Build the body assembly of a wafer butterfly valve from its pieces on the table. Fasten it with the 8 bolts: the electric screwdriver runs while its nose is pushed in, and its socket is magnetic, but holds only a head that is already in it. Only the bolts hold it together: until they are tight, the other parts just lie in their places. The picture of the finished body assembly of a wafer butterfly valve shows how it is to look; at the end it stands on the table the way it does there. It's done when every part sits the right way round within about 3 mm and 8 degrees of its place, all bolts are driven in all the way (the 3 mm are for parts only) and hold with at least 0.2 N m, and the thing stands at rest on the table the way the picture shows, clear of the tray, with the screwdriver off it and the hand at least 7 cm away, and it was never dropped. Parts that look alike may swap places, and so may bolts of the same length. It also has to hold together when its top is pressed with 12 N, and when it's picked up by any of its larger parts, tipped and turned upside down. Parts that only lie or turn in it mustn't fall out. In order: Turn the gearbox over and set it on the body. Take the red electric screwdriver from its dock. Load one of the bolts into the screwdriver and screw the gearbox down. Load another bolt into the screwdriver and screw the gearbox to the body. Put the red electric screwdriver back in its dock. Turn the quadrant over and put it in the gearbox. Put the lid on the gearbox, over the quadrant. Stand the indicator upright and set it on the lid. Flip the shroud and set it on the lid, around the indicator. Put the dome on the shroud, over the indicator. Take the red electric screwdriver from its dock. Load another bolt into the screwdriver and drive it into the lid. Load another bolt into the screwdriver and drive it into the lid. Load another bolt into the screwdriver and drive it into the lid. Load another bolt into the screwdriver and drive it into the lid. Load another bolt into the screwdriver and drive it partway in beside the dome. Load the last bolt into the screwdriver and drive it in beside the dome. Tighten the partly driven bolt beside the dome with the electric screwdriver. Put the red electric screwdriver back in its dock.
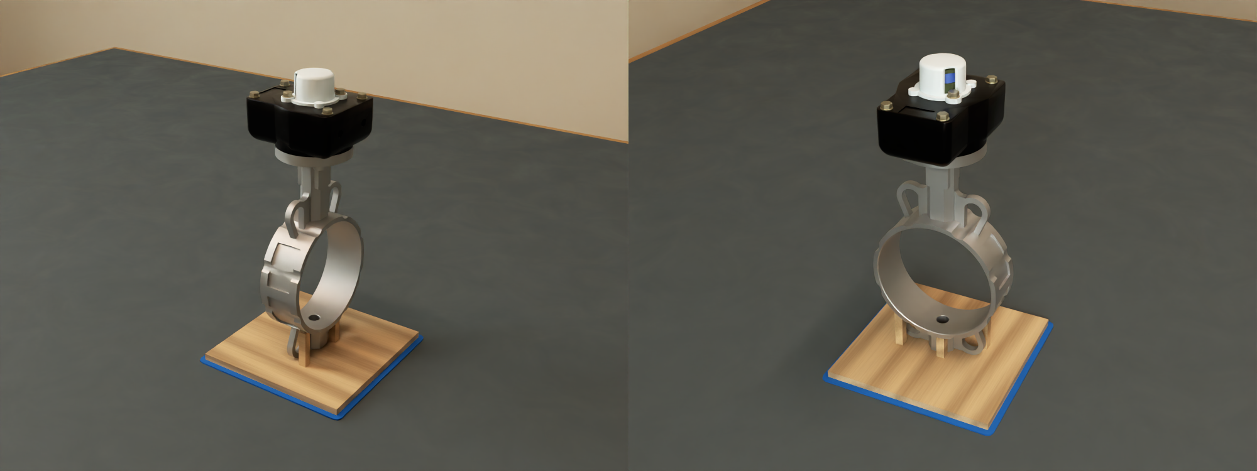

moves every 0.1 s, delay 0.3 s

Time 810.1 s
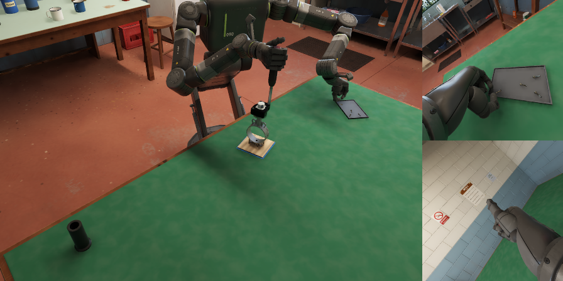C539 R570606496596492471471487405000t566595580i522542572m505538569r489538569l471547573e469660542 L655699570513598487422502437004t518467606i518439608m506456574r490460566l479461559e659631628

R498501500
R499499500
R499498500
R499498500
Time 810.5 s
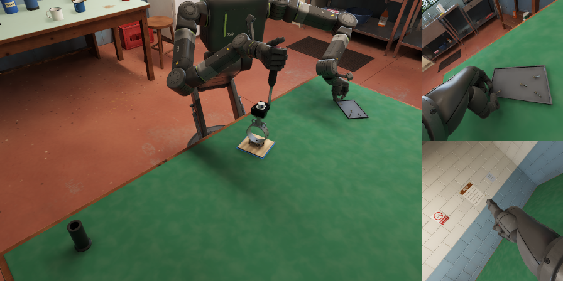C539 R570606496595492471470487405000t566595580i522542572m505538569r489537568l471547573e469660542 L655699570513598487422502437004t518467606i518439608m506456574r490460566l479461559e659631628

R498500501
R498502501
R498503501
R498504500
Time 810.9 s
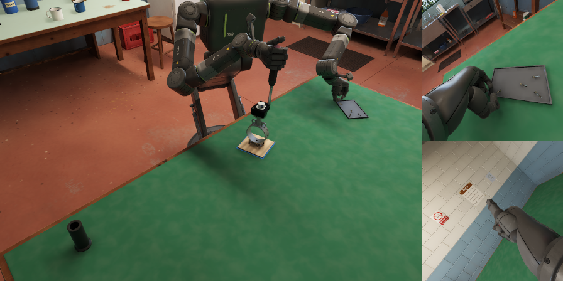C539 R570605496595492471470487405000t566595580i522542572m505538569r489537568l471547573e470659542 L655699570513598487422502437004t518467606i518439608m506456574r490460566l479461559e659631628

hold
hold
R499501500
R499500500i501501496m500502495r500502496l500500499
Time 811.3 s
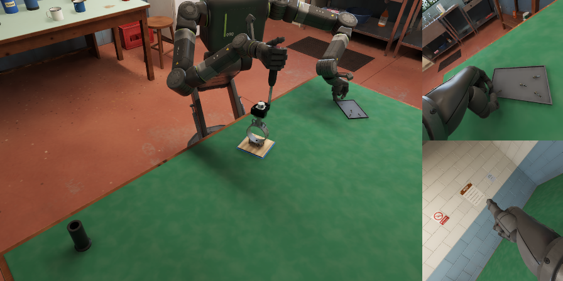C539 R570606497595492471470487405000t566595580i522542572m505538568r489537568l471547573e469660542 L655699570513598487422502437004t518467606i518439608m506456574r490460566l479461559e659631628

R499498500
R498497500
hold
hold
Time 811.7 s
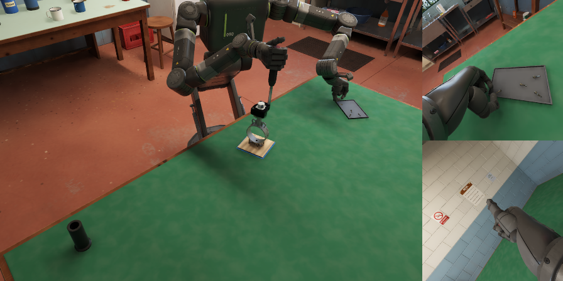C539 R570606496595492471470487405000t566595580i522541571m505538568r489537568l471547573e469660542 L655699570513598487422502437004t518467606i518439608m506456574r490460566l479461559e659631628

hold
hold
hold
R499498501
R499497501
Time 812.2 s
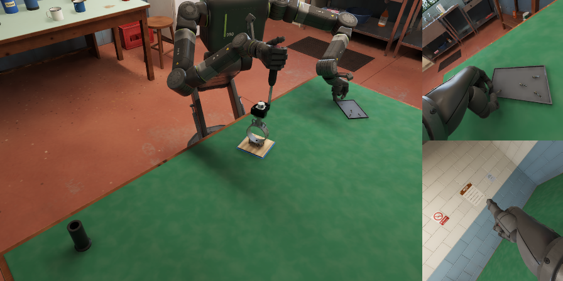C539 R570605496595492471470487405000t566595580i522541571m505537568r489537567l471547573e470660542 L655699570513598487422502437004t518467606i518439608m506456574r490460566l479461559e659631628

R499495501
R499491501
R498486501e501490494
R499486501
R498488501
R499493501
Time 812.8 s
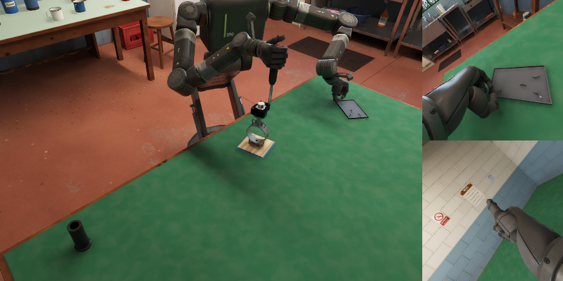C539 R570604496595492471470487405000t566595580i522541571m505537568r489536567l471547573e470659542 L655699570513598487422502437004t518467606i518439608m506456574r490460566l479461559e659631628

hold
hold
hold
hold
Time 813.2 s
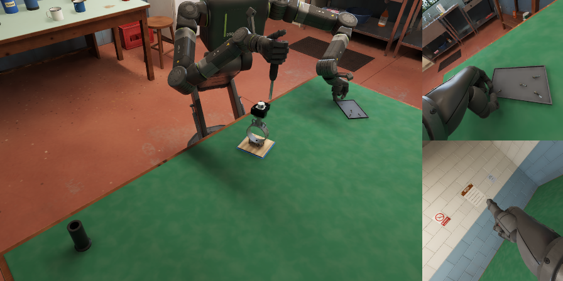C539 R570600496595492471470487405000t566595580i522541571m505537568r489536567l471547573e471656540 L655699570513598487422502437004t518467606i518439608m506456574r490460566l479461559e659631628

hold
hold
hold
hold
hold
R498498501
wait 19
Lt500501500i500499499
L502502499499503501500
L506507496498507502500
L507509496498507502500
L504508498499505501500
L500506499
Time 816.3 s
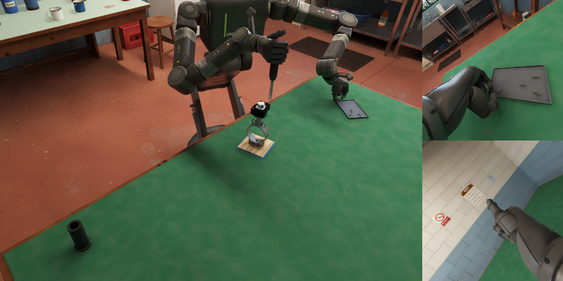C539 R570600496595492471470487405000t566595580i522541571m505537568r489536567l471547573e471656540 L655700570512598486421501438005t518467606i518438607m506456574r490460566l479461559e659631628

L499504500t500499500
L500502501i500501500
L503500503t500498499m500500498r500500498l500500499
L504499504m500500497r500500497l500500498
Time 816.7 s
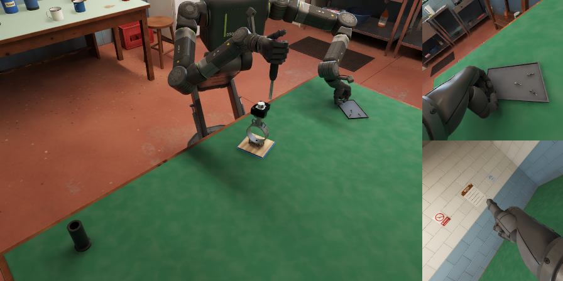C539 R570600496595492471470487405000t566595580i522541571m505537568r489536567l471547573e471656540 L657704568510598484417499444006t518468606i518438607m506456574r490460566l479461559e659631630

L504499505i500501500m500500497r500500497l500500497
L504499504t500499500m500500497r500499497
L505499504m500500497l500499498
L505499504t500499500i500501499
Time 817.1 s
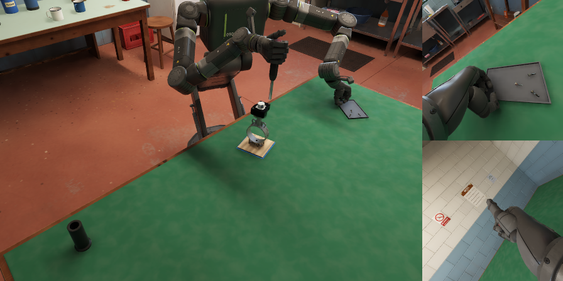C539 R570600496595492471470487405000t566595580i522541571m505537568r489536567l471547573e471656540 L658705569510598484417499444004t518466605i518439607m506456573r490460564l479461558e659631631

L504500504t500501501i500500501m500500502r500500502l500500502
L502500503m500500502l500500503
L501499502m500500502l500500502
L499493502m500500502r500500502l500500502
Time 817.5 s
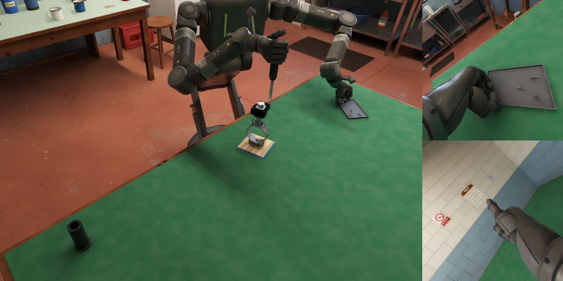C539 R570600496595492471470487405000t566595580i522541571m505537568r489536567l471547573e471656540 L660705571510598484417499444002t518465605i518440607m506456569r490459562l478460556e660631633

L496487503501500499500r500500502
L494484504501500498500m500500502
L493486505501500497500m500500502l501501501
L495490505
